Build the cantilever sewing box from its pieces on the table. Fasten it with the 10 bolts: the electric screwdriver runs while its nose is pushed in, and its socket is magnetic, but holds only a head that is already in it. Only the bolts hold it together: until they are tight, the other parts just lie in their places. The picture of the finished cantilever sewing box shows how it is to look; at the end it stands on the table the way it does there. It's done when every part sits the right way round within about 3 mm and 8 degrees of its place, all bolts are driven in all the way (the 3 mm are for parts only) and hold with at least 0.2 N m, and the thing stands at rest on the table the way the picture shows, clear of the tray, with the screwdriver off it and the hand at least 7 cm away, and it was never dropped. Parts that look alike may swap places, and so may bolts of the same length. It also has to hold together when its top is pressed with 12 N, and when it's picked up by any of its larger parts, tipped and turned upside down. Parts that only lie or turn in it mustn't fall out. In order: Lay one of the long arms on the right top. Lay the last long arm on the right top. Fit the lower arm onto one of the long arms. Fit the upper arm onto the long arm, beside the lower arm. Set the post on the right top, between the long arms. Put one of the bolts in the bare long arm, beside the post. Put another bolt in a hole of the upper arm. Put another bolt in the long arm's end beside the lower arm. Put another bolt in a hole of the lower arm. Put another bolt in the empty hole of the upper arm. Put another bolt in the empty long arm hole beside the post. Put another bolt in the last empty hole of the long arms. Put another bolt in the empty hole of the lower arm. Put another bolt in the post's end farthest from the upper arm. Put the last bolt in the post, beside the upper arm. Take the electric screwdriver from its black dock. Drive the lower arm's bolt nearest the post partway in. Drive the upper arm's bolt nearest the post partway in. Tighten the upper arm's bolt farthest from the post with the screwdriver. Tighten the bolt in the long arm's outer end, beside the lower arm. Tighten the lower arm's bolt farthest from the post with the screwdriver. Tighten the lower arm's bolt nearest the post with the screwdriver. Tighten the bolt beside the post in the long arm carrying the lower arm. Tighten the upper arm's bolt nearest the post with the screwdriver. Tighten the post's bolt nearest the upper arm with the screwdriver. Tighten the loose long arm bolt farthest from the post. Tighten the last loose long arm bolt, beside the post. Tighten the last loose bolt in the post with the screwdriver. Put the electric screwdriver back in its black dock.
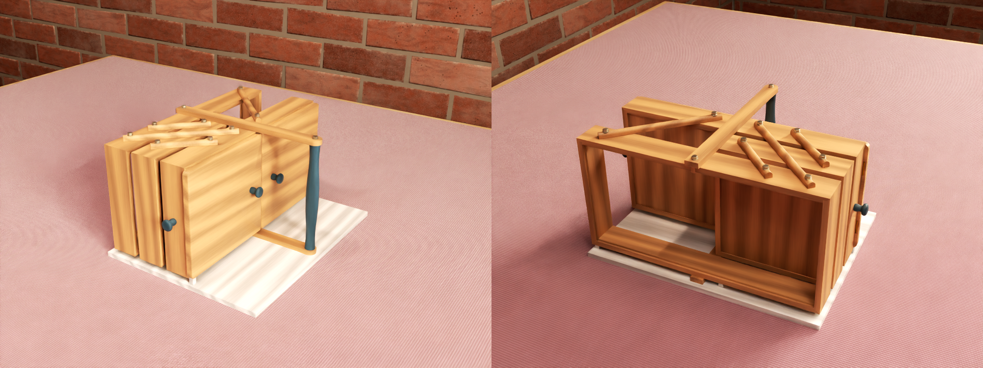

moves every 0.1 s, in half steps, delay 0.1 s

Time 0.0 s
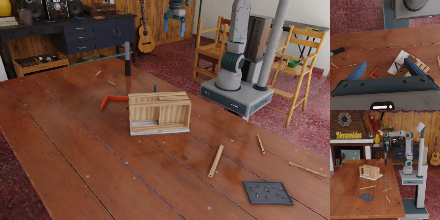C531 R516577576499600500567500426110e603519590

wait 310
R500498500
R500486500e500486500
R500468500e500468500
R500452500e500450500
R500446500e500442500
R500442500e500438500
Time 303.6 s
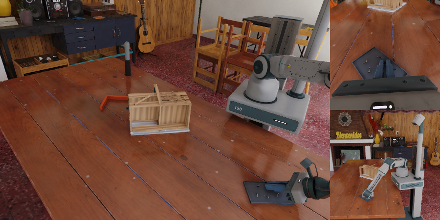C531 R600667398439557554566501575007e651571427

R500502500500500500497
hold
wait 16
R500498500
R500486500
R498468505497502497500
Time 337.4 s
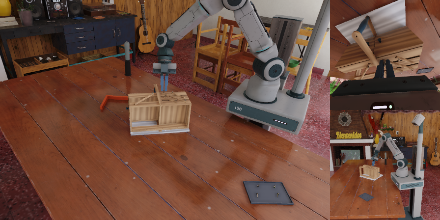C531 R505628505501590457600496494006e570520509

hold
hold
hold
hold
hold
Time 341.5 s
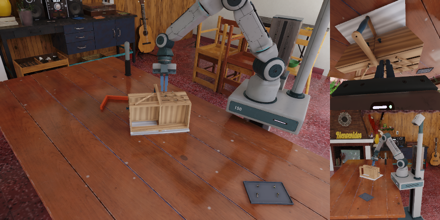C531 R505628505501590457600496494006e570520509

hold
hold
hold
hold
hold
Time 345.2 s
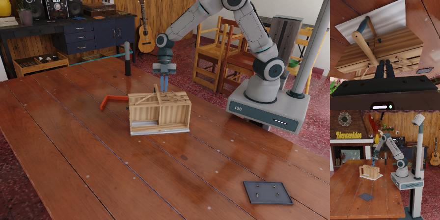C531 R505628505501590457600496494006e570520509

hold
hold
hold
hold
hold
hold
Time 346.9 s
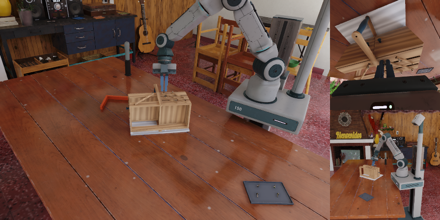C531 R505628505501590457600496494006e570520509

hold
hold
hold
hold
hold
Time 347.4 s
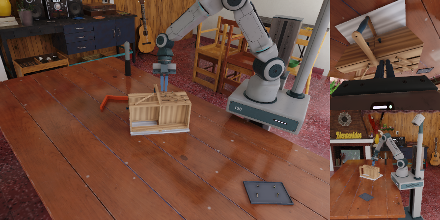C531 R505628505501590457600496494006e570520509

hold
hold
hold
hold
hold
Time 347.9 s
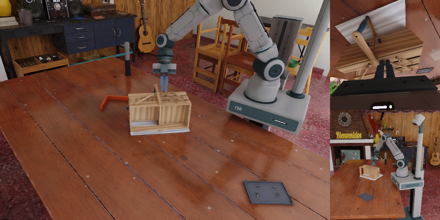C531 R505628505501590457600496494006e570520509

hold
R499504498
R499506498
R500506500
R500504500500500500505
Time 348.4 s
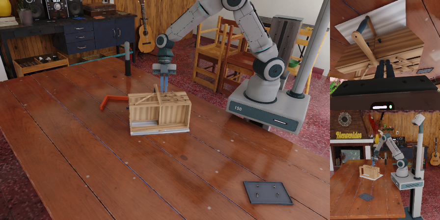C531 R505629505501590457600496494006e569521509

hold
R500500500
hold
R500492500
R500480500
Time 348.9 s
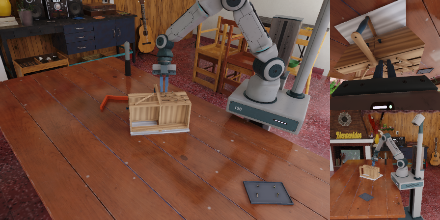C531 R505629505501590457600496494011e569521509

R500468500500492500500
R504460500500480500500
R511466494500468500500
R521480482500464500500
R527492471500462500500
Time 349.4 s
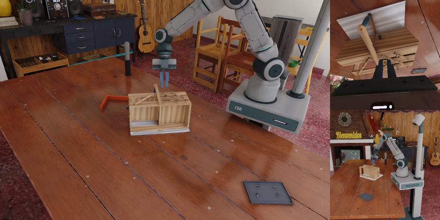C531 R506621504508590458599496510011e572519510

R532496467500460500500
R534498466500460500500
R534500464499460498500
R534502464499462498500
R534502464500462500500e505500479
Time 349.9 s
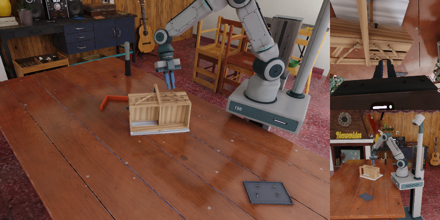C531 R514621496522590463590496543011e573518507

R534502466500462500500
R534502466500462500500
R534502466500460500500
R536500465500460500500
R536500465500460500500
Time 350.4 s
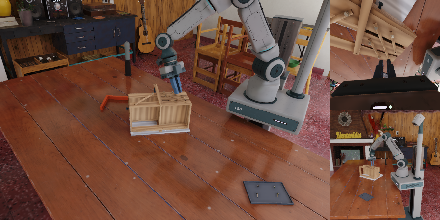C531 R523621487533590472570496571011e576517502

R536500465500462500500
R535500463500462500500
R534500464500462500500
R533506462500462500500
R533512462500462500500
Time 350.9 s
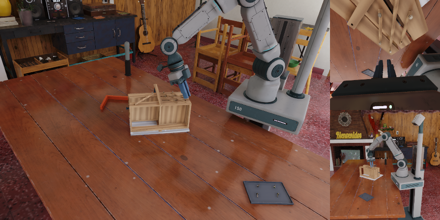C531 R532621478540590485542496591011e578516498

R535516461501460502500
R535518463501460502500
R535520461501462504500
R536522459500462506500
R536524459500462511500
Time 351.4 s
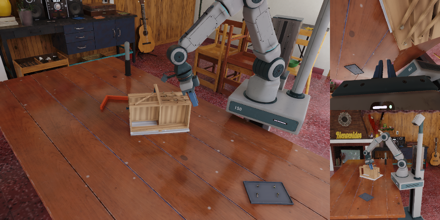C531 R541626468541591500509496599011e581516492

R536524459499464513500
R535524457499466513500
R535524455497466516500e528494472
R533524456496464517500
R533524458496464517500
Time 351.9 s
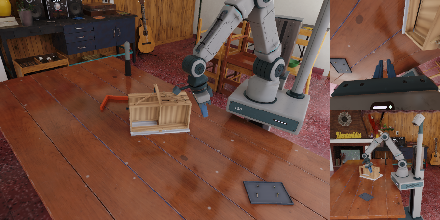C531 R550632457528595510478496597011e587515485

R531524457494466517500
R530524455494466517500
R530524455492466518500e516496492
R532524454488468519500
R530524455485470518500e509496501
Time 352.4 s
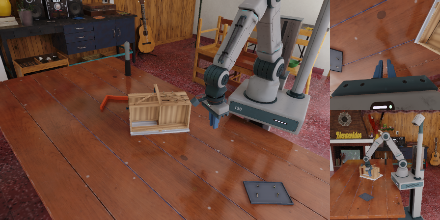C531 R558639446510599510450496586011e592514482

R533524451484472519500
R531524450482472520500
R534524447480472520500
R534522447480474520500
R532524450480474520500e524504472
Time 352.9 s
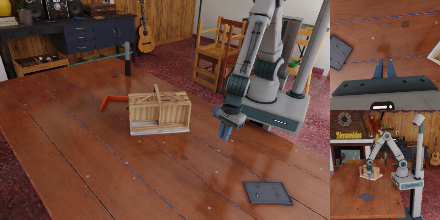C531 R566645433492600495430498571011e597514478

R531524450477474519500
R531522450475474518500
R532520450474476516500
R534518449472478517500
R532518450470480517500
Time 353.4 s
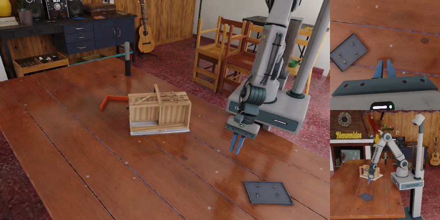C531 R574651420480594472416499555011e610516466

R531520450470482516500
R528518449468484516500
R528518449468484516500e552548438
R531516450467482514500
R531516452466484513500e538560441
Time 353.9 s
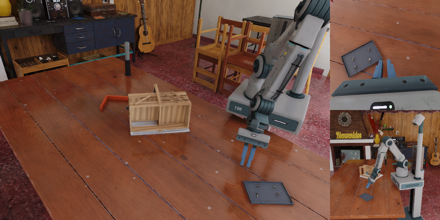C531 R582656407475579444409500541011e626527449

R532516454466484513500e552570438
R536514454468484512500e551572443
R529512464473486508500
R517514477482490504500
R508514488490494502500
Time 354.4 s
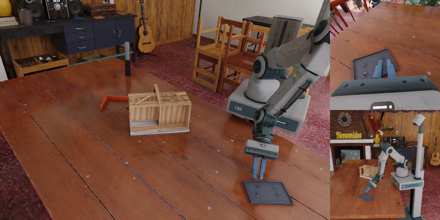C531 R590659397478560423404501528011e635543437

hold
R500502500498500501500
hold
hold
hold
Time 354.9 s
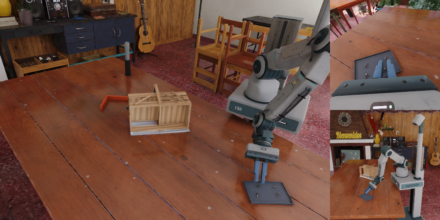C531 R591661396478557421404500527011e635545436

hold
hold
hold
R500500500
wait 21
R499504496
R496508489e512514493
R492514479500498500500e520526486
R491520469
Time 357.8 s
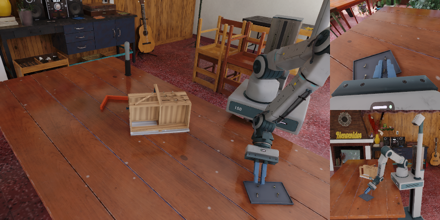C531 R590662394479557421404501526011e637548434

R491522471500498500500
R492520478
R495512487
R498506490
R498504494
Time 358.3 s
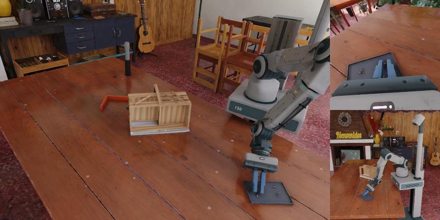C531 R588666388479557421403501526011e637552432

R498504494
R499504496
hold
R500504500500500500497
R500504500
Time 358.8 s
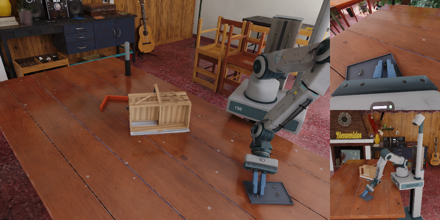C531 R588667388479557420403501525008e637553431

R500504500502500499497
hold
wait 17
R500500500
R500488500
R496472501504504499500
